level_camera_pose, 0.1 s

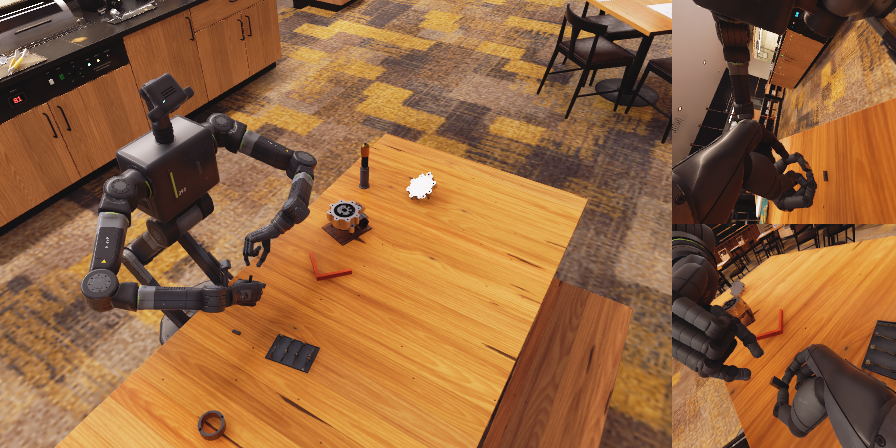R -306 1262 1100, -17 55 82, 96 26 3, 1, tips 17 35 106, 19 56 108, 7 45 63, -10 43 56, -22 42 51. L -291 1196 1126, -20 79 -58, 96 26 3, 9, tips 15 -30 124, 16 -64 126, 7 -44 74, -10 -40 66, -21 -39 59. Base. Camera 1383, -1 67 74, 100 2 0
R424815525483555582596526503001t500500500i500500500m500500500r500500500l500500500 L427799532480579442596526503009t500500500i500500500m500500500r500500500l500500500 B500500500

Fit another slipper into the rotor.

R424815525483555582596526503000t501505497i501493496 L427802529481579442596526503009i500501500
